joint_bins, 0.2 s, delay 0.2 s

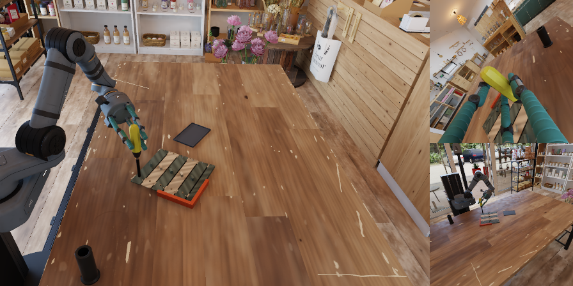R joints -34 -31 30 123 -90 112 -58, 465 121 169, 49 -84 -24, -87 -50 -1, 45. Torso joints 585. Base. Camera 590 -722 802, 11 79 -60, 99 -9 6

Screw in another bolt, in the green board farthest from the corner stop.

128 128 130 128 129 126 131 60 128 128 128 128
